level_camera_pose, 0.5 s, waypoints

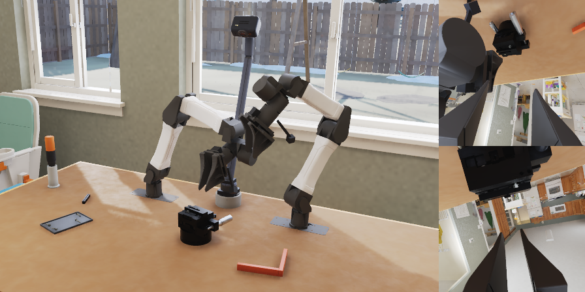R -38 563 1437, -58 32 -75, 78 -6 -62, 25. L 114 437 1436, -63 76 -18, 28 1 -96, 64. Camera 728, 1 28 96, 100 -2 0
R490641609442532425578494438025 L529609609437576482528501404064

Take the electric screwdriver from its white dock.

R468640610432540438567500426054
